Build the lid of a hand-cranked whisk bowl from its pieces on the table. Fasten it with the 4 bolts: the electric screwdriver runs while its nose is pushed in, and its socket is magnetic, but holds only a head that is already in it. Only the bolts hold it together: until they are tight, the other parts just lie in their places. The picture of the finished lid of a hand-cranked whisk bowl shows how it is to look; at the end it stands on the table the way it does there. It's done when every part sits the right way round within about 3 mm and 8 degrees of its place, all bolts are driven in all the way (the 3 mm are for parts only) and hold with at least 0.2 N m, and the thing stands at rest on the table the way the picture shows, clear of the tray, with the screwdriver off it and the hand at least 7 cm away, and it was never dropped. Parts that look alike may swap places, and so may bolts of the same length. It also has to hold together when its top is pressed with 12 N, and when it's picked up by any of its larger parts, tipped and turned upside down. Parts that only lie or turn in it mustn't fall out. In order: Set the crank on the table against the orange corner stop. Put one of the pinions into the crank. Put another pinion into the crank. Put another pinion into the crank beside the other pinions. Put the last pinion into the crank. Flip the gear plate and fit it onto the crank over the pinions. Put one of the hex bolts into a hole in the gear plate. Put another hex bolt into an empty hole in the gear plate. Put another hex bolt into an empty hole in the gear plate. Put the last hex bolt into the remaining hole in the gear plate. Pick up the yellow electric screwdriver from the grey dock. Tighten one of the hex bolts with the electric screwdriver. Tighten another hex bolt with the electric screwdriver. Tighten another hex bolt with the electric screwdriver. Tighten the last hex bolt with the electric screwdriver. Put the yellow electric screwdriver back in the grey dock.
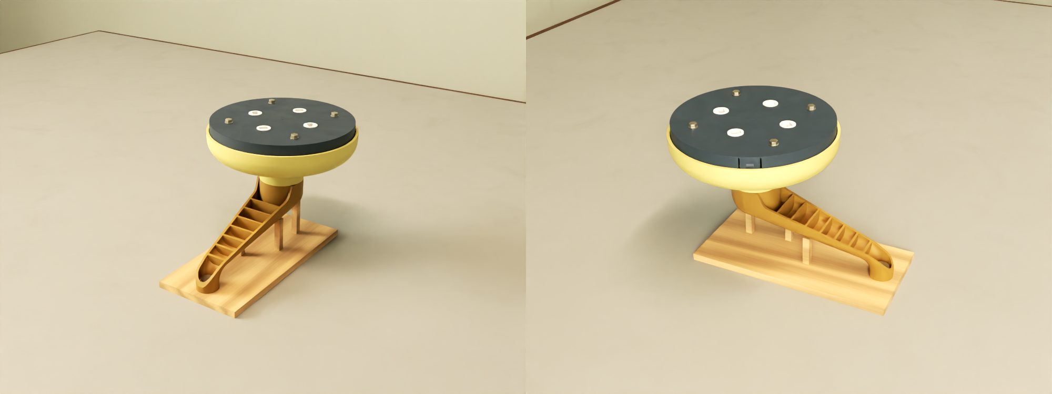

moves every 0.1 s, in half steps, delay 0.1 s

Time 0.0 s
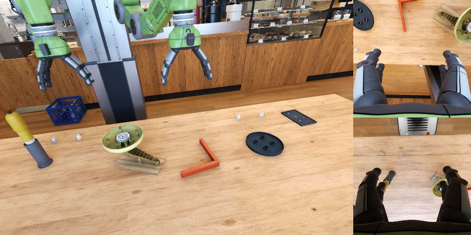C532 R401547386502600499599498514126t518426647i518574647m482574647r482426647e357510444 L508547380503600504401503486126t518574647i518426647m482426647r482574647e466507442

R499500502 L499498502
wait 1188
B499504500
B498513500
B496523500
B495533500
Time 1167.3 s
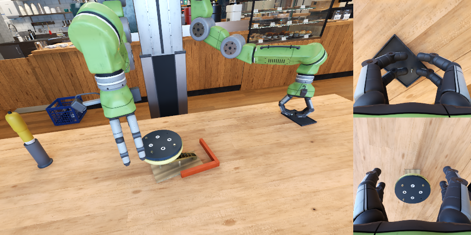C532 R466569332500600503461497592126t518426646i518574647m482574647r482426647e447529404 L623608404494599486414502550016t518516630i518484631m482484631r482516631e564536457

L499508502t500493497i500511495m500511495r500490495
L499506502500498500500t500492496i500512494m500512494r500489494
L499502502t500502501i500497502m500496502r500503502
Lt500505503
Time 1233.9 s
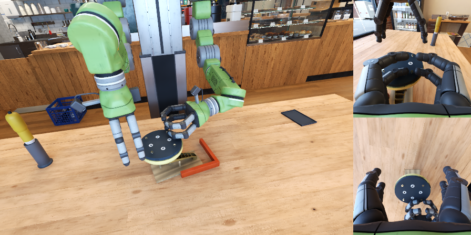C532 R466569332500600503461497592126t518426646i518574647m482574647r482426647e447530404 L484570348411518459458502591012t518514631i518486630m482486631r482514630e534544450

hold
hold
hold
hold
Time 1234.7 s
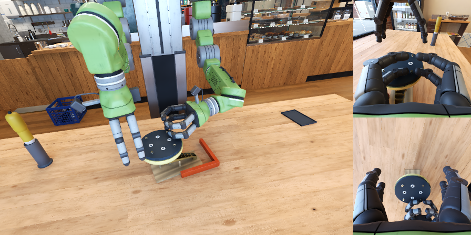C532 R466569332500600503461497592126t518426646i518574647m482574647r482426647e447530404 L484570348411518459458502591012t518514631i518486630m482486631r482514630e534544450

hold
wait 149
R499492502 L499492502
R499478502e502478499 L499480502e499484498
R499464502e502462499 L499464502e499464498
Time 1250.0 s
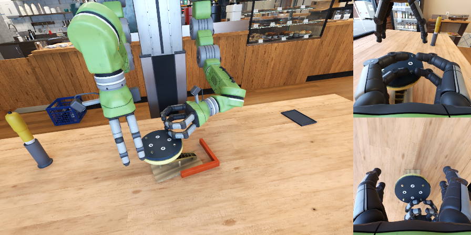C532 R466569332500600503461497592126t518426646i518574647m482574647r482426647e447529404 L484570348411518459458502591012t518514631i518486630m482486631r482514630e534544450

R501450504e502450499 L501452502e501450496
R499444504e502444499 L501446504e501444498
R499438504e502438499 L499438504e501436498
R499434502e501434498 L499436502e499434498
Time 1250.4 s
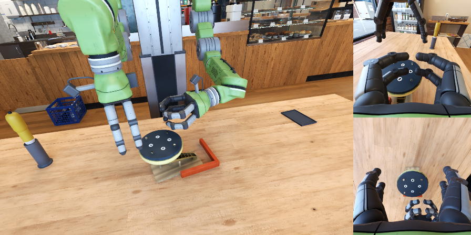C532 R466557332500600503461497592126t518426646i518574647m482574647r482426647e447516404 L484559348411518459458502591012t518514631i518486630m482486631r482514630e534531451

R501434502e501434498 L500434500e501436496
R501442502e501442498 L501440502e501440496
R501448502 L501450502e501448496
R499458502 L499462502e499460498
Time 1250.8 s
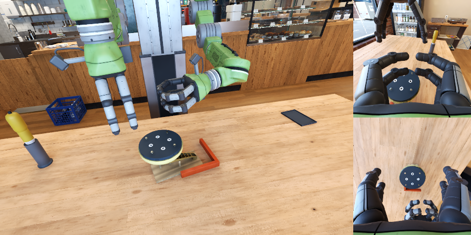C532 R466544332500600503461497592126t518426646i518574647m482574647r482426647e447503404 L484545348411518459458502591012t518514631i518486630m482486631r482514630e534518450

R499474502 L499474502
R499488504
hold
R501496502
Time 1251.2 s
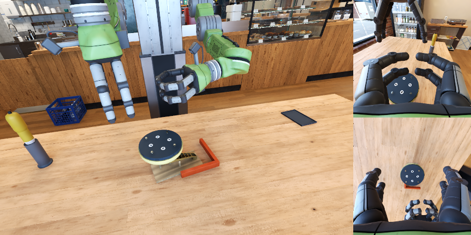C532 R466540332500600503461498592126t518426646i518574647m482574647r482426647e447500404 L484541348411518459458502591012t518514631i518486630m482486631r482514630e534515451

L501496502
hold
hold
hold
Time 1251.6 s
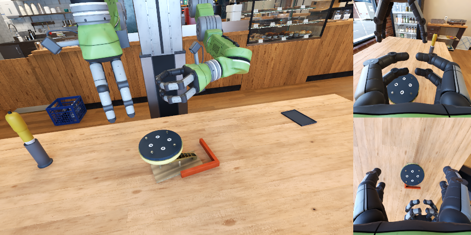C532 R466540332500600503461497592126t518426646i518574647m482574647r482426647e447500404 L484541348411518459458502591012t518514631i518486630m482486631r482514630e534515451

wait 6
Lt500501500i500499500r500501500
R493498504499502502500 L501502502500498500500t500502500i500497500m500498500r500503500
R483500507499506502500 L503506503t500501500i500499500m500499500r500501500
R464500512500514500500e482498511 L507514504500496500500t500506500i500494500m500494500r500506500
R442500516499522498500t500501500i500499500m500499500r500501500 L512524505498492501500t500502500i500499500m500499500r500501500e500508508
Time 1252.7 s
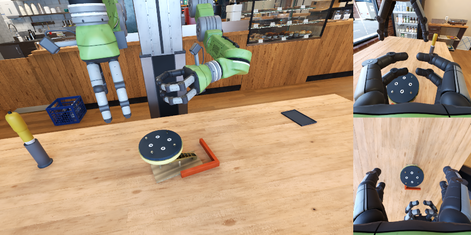C532 R462540333500600503466497594126t518426646i518574647m482574647r482426647e445500405 L485543348411518457457501590016t518516631i518484630m482484631r482516631e534515451

R423500521500530500500e463490525 L515530508498490501500t500506500i500494500m500494500r500506500
R411502524502534499500t500502500i500499500r500501500e460482529 L515534510501490502500t500501500i500498500m500498500r500502500e502518514
R405498524500538500500t500502501i500498501m500498501r500502501e458476530 L517530508499490502500t500505500i500494500m500494500r500506500
R404504528501540502500t500511503i500484504m500484504r500516504 L517536508498490501500t500501500i500498500m500498500r500502500e499520513
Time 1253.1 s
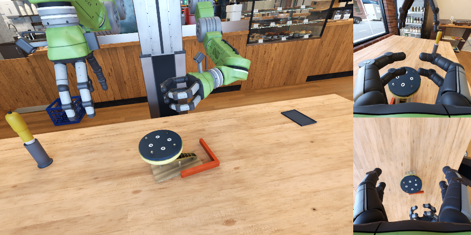C532 R443540337501600503491497600126t518428647i518573647m482573647r482427647e437498412 L489550349414517451451501587025t518521631i518479630m482479631r482521631e534517454

R405500526501538502500t500521505i500467506m500468506r500533506e463496523 L518530504498488501500t500505500i500495500m500495500r500505500
R405506526502538499500t500532504i500452503m500452503r500548503 L519536507501490502500t500501500i500498500m500498500r500502500e499518513
R405500524500538500500t500528501i500458498m500458498r500542498 L518530505500490500500t500505500i500495500m500495500r500505500
R404506526501538502500t500525497i500464492m500464492r500536492 L517534508500490500500t500503500i500499500m500499500r500501500
